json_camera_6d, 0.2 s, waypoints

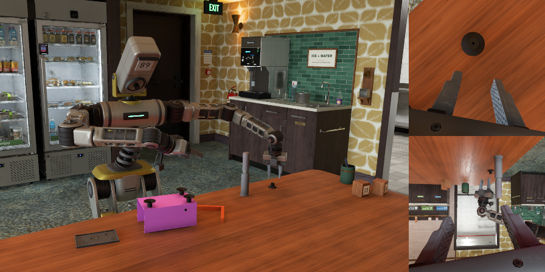R -44 73 1452, 66 32 68, -73 6 68, 64. L 355 196 1927, 6 91 42, 95 7 -30, 41. Base. Camera 1411, 2 -98 -20
{"right": {"position": [-0.044, 0.073, 1.452], "rotation": [-0.174, 0.947, -0.271, -0.731, 0.060, 0.679], "gripper": 0.064}, "left": {"position": [0.355, 0.196, 1.927], "rotation": [0.301, -0.414, 0.859, 0.952, 0.073, -0.298], "gripper": 0.041}, "base": [0.000, 0.000, 0.000]}

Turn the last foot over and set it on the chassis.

{"right": {"position": [-0.039, 0.071, 1.455], "rotation": [-0.176, 0.934, -0.310, -0.726, 0.090, 0.682], "gripper": 0.064}, "left": {"position": [0.357, 0.193, 1.958], "rotation": [0.212, -0.420, 0.882, 0.977, 0.056, -0.208], "gripper": 0.044}, "base": [0.000, 0.000, 0.000]}
